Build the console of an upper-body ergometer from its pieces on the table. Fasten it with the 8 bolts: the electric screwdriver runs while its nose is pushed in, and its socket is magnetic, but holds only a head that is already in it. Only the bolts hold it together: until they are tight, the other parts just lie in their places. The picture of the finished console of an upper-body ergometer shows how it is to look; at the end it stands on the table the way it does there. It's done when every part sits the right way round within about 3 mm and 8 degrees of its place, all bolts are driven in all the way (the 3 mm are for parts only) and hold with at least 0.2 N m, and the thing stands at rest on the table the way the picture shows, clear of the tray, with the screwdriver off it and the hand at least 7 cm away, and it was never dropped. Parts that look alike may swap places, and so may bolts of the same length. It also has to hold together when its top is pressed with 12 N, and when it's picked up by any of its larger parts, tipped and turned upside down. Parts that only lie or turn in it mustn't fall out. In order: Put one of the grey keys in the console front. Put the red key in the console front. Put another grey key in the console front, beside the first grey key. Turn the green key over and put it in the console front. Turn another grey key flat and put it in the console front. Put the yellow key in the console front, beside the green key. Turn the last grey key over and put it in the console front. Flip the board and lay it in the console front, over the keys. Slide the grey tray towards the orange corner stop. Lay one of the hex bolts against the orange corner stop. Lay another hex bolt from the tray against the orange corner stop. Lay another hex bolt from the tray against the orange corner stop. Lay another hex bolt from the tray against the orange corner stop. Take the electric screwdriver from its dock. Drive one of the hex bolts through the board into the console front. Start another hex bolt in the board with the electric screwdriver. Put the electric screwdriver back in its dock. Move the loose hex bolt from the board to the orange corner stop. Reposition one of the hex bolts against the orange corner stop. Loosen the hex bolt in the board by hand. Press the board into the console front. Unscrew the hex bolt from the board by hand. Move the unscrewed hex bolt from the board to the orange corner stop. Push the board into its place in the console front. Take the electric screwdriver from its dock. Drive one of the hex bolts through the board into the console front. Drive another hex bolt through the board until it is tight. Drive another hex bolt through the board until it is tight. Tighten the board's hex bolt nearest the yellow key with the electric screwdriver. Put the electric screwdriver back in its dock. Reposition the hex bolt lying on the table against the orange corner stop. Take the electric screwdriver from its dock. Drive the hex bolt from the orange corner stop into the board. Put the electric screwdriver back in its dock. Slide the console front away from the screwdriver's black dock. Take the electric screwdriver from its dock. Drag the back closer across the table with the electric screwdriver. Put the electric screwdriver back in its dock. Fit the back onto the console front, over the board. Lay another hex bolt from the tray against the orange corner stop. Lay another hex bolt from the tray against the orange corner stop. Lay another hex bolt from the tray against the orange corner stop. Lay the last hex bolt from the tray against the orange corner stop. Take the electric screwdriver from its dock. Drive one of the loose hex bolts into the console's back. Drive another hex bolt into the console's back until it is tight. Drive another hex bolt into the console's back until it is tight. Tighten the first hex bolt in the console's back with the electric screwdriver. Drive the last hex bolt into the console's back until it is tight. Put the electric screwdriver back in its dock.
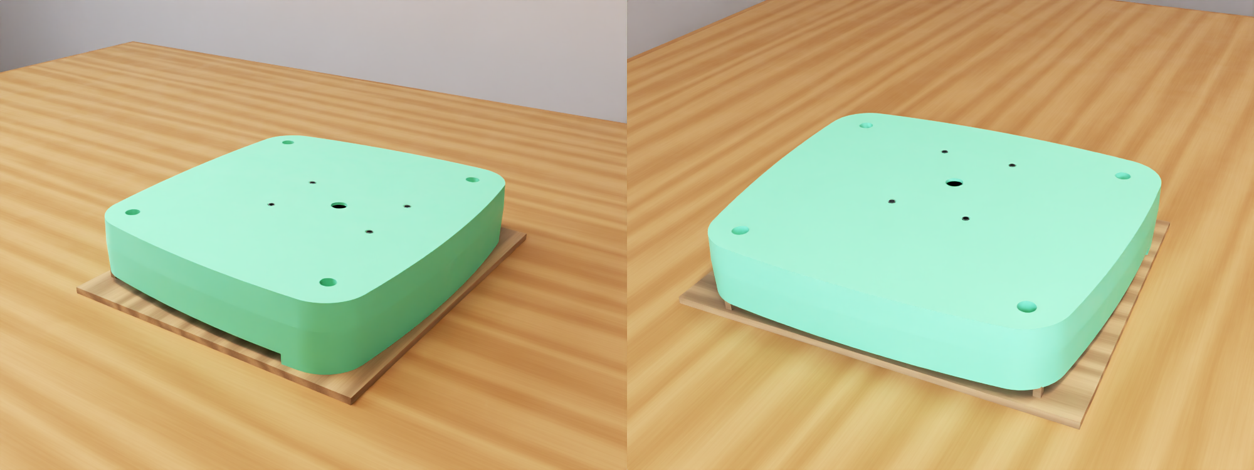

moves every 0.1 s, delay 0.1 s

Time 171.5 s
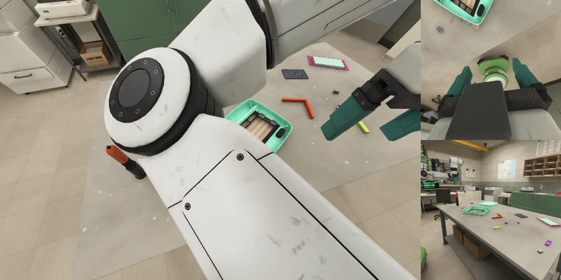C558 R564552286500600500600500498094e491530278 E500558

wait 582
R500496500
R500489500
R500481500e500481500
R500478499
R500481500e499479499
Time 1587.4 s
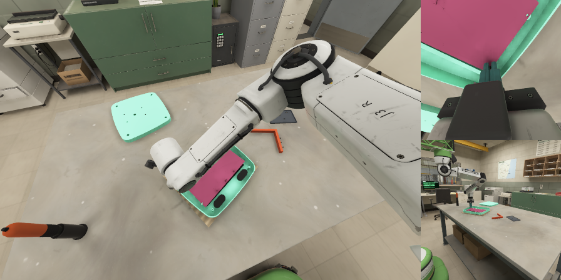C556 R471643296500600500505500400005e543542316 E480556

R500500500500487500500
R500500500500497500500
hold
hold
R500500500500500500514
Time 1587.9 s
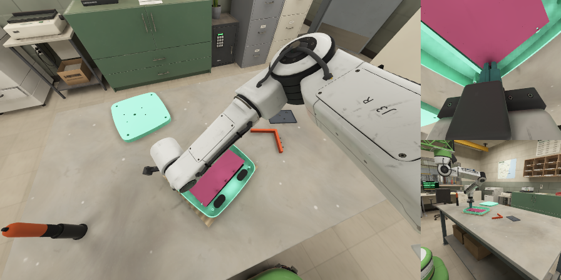C556 R471643296500600500524500403005e541539316 E480556

R500500500500500500507
hold
hold
hold
hold
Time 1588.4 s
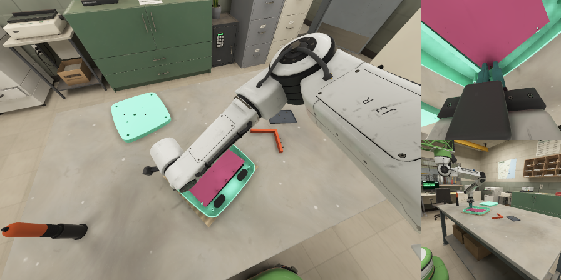C556 R471643296500600500524500403012e541539316 E480556

hold
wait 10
R500499500500503500500
R500499500500513500500
R500500499500523500500
R501500499500528500500
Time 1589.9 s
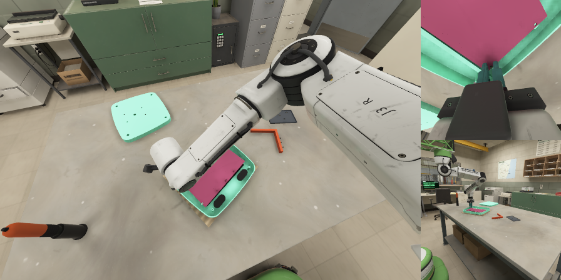C556 R471643296500600500507500400012e542541316 E480556

R501500500500529500500
R500500500500529500500
R500500500500529500500
R500499500500529500500
R500499500500529500500
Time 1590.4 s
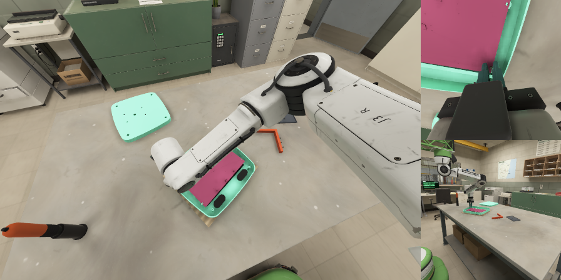C556 R471643296500600499461499408012e546546316 E480556

R500500500500529500500
R500500500500530500500
R500500500500529500500
R500500499500529500500
R500500499500529500500
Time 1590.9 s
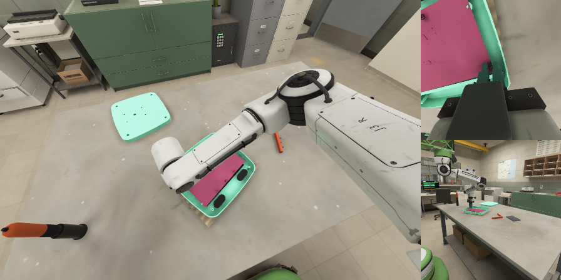C556 R471643296500600499417499445012e550554314 E480556

R500500500500529500500
R500499500500529500500
R501500500500529499500
R500500499500529499500
R500500500501529500500
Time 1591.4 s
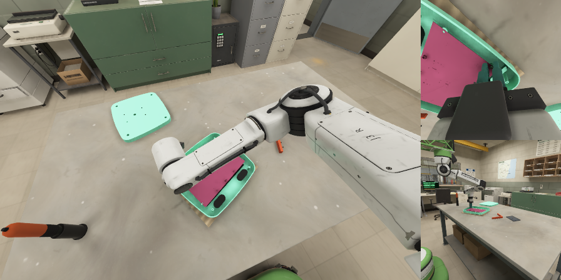C556 R471643296500600499401500489012e552560312 E480556

R500500500501529500500
R500499500500529500500
R500500500500529500500
R500500500500529500500
R500500500500529500500
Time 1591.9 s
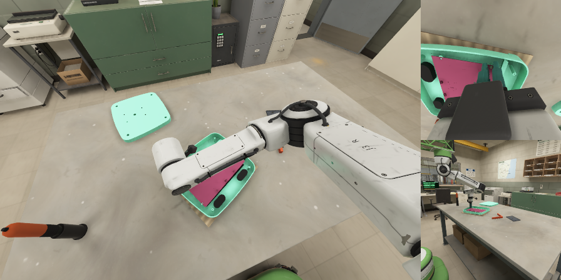C556 R471643296499600500409500541012e554568309 E480556

R500500500500529500500
R500500500500529500500
R500500499500529500500
R500499499500529500500
R500499500500529500500
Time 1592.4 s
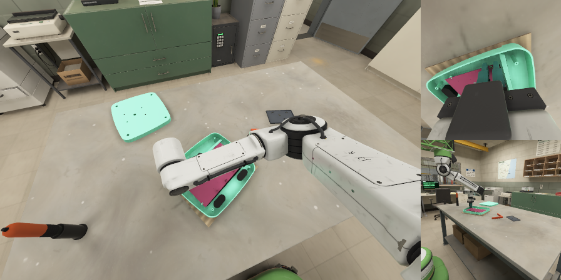C556 R471643296499600500446500584012e557578304 E480556

R500500500500529500500
R500500500500526500500
R500500500500516500500
hold
hold
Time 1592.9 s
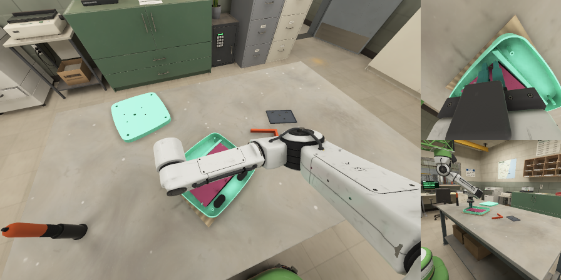C556 R471643296499600500479500598012e557583300 E480556

R500500500500500500500
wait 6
R500499499500500500497
hold
hold
R500500500500500500497
hold
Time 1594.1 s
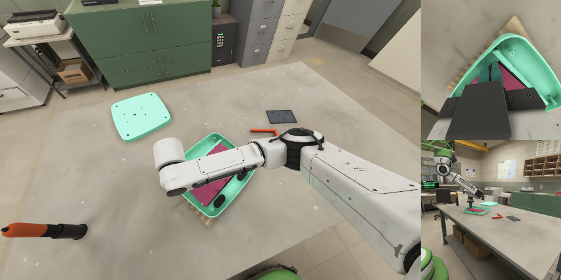C556 R471643296499600500479500598005e557583300 E480556

R500500500500500500497
hold
hold
R500500500500500500505
hold
hold
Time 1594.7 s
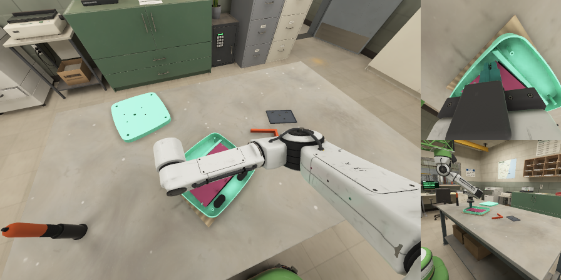C556 R471643296499600500479500598005e557583300 E480556

hold
hold
hold
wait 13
R500500500500491500500
R500500500500475500500
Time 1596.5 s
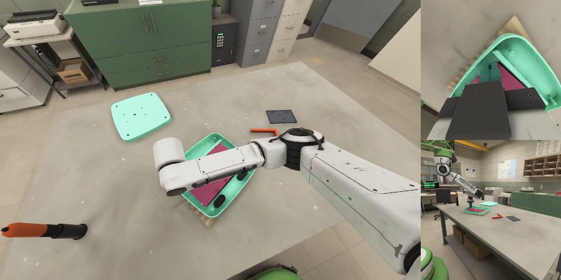C556 R471643296499600499475500597005e557583300 E480556

R500500500500463500500
R500500500501459500500
R500500500501458500500
R500500500500458500500
R500500500500458500500
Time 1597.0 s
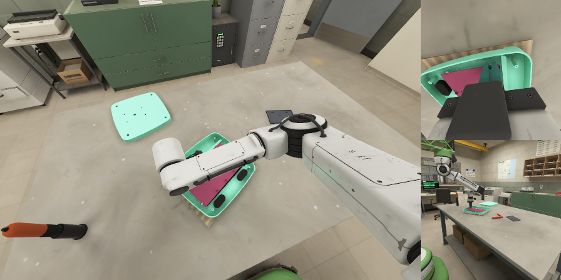C556 R471643296499600500417500556005e556573306 E480556

R500500499500458500500
R500499499500458500500
R500499499500458500500
R500499499500458500500
R500499500500458500500
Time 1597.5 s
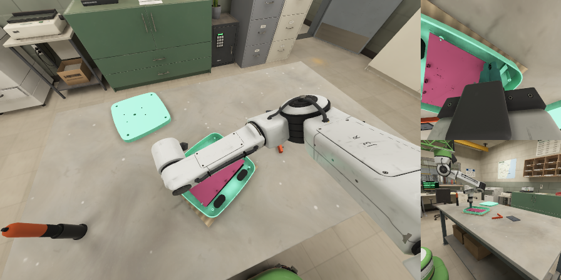C556 R471643296500600500400500492005e554565310 E480556

R500500500499458500500
R500500500499459500500
R500499499500459500500
R500499499500458500500
R500499499500458500500
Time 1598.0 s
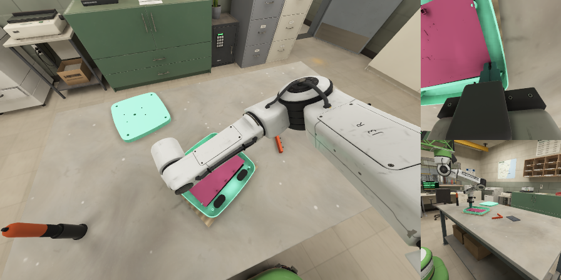C556 R471643296500600500433500426005e550556313 E480556

R500500500499458500500
R500500500499458500500
R500500500500458500500
R500500500500458500500
R500500500500467500500
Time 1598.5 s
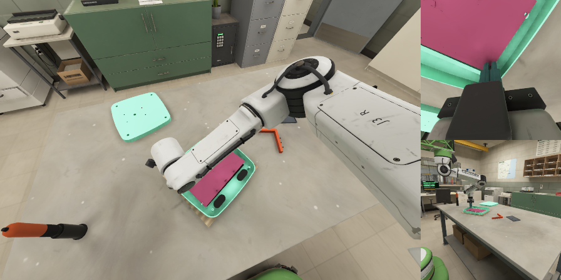C556 R471643296500600500510500400005e545546316 E480556

R500500500500483500500
hold
hold
hold
R500500500500500500515
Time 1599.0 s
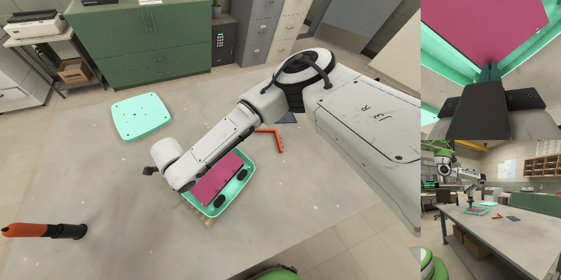C556 R471643296500600500525500403005e544545316 E480556

R500500500500500500507
hold
hold
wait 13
R500499500500501500500
R500499500500510500500
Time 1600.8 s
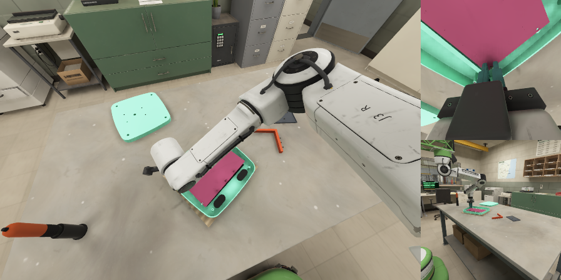C556 R471643296500600500525500403012e544545316 E480556

R500500500500522500500
R500500499500528500500
R500500499500529500500
R500500499500529500500
R500500500500529500500
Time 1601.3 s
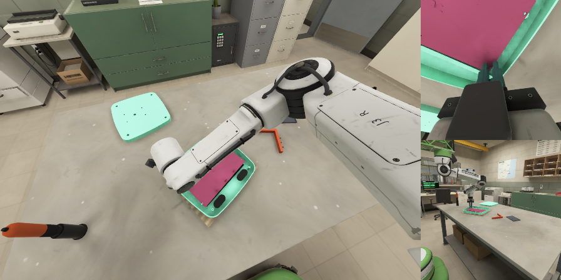C556 R471643296500600499484499401012e548550315 E480556

R501499500500529500500
R500499500500529500500
R500500500500529500500
R500500500500529500500
R500500500500529500500
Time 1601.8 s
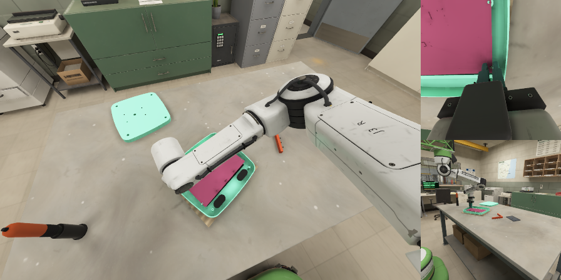C556 R471643296500600499436499423012e551557313 E480556

R500500500500529499500
R500500499500529500500
R500499500501529500500
R501500500500529500500
R500500500500529500500
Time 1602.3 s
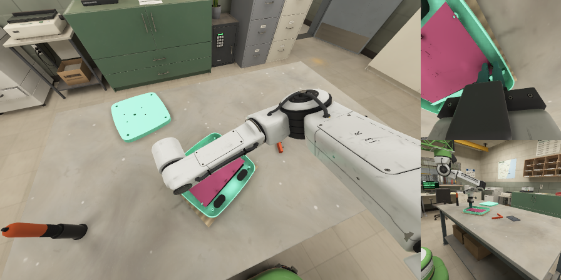C556 R471643296500600500406500466012e554564310 E480556

R501500499500529500500
R500499499500529500500
R500500500500529500500
R499500500500529499500
R499500500500529500500
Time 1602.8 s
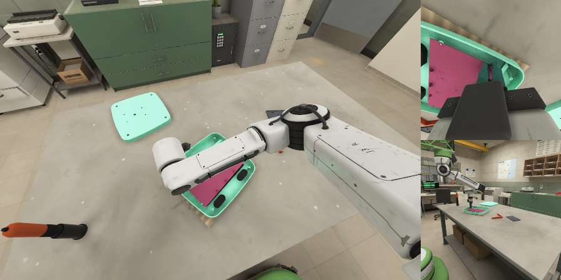C556 R471643296499600499402500518012e556572307 E480556

R500500500500529500500
R500500500500529500500
R500500500500529500500
R501500500500529500500
R501500500500529499500
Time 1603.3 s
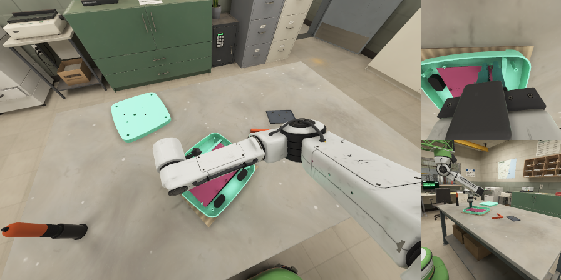C556 R471643296499600499424500565012e557580302 E480556

R500499500500529499500
R500499500500529500500
R500500500501529500500
R499500499500528500500
R499500499500519500500
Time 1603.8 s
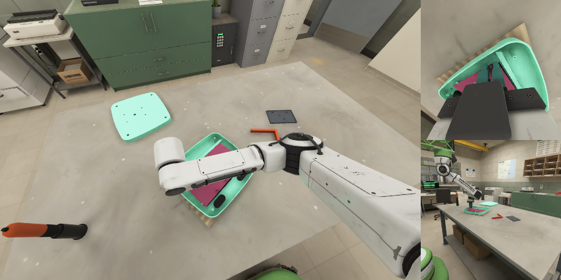C556 R471643296499600499463500593012e557587297 E480556

R500500500
hold
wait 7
R500499500500500500497
hold
hold
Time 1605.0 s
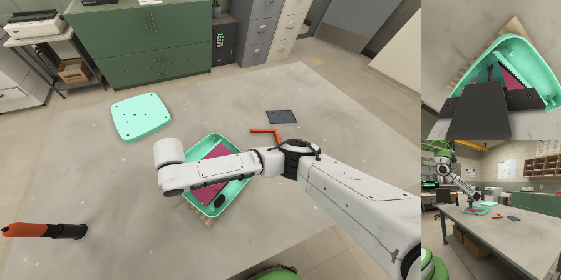C556 R471643296499600500478500598012e557589295 E480556

hold
R501500500500500500497
hold
hold
R500500500
